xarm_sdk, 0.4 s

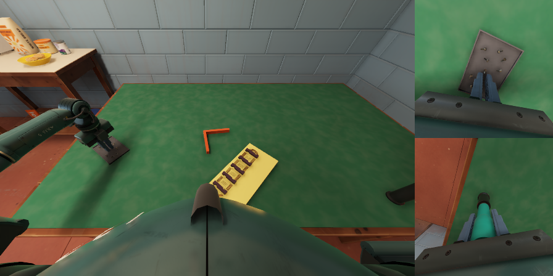R 278 -664 149, 1 0 -100, 81 59 0, 35. L 487 436 26, 0 0 -100, 91 -42 0, 8. Base. Head 0 48. Camera 108 0 507, 67 0 -74, 0 -100 0
right.set_servo_cartesian([277.7, -664.3, 149.0, 179.8, 0.3, 126.1])
right.set_gripper_position(268)
left.set_servo_cartesian([487.5, 436.0, 25.9, -179.8, 0.0, 64.9])
left.set_gripper_position(59)
base.move(0.0, 0.0, 0.0)
head.move(-0.1, 47.9)

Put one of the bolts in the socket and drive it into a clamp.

right.set_servo_cartesian([277.3, -664.7, 149.0, 180.2, 0.3, 126.1])
right.set_gripper_position(7)
left.set_servo_cartesian([487.7, 436.1, 19.6, -179.8, 0.0, 66.2])
left.set_gripper_position(68)
base.move(0.0, -0.1, 0.0)
head.move(-0.2, 47.9)
